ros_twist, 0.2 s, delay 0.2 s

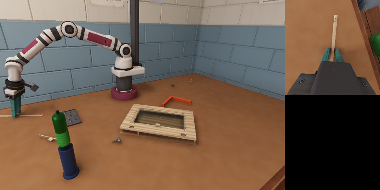R -26 -575 21, -12 -22 -97, -89 47 0, 20. Camera 873 -397 426, -78 48 -40, 52 86 2

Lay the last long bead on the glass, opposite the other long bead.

twist: {linear: {x: 0.000, y: 0.000, z: 0.000}, angular: {x: 0.00, y: 0.00, z: 0.00}}
gripper: {position: 0.000}
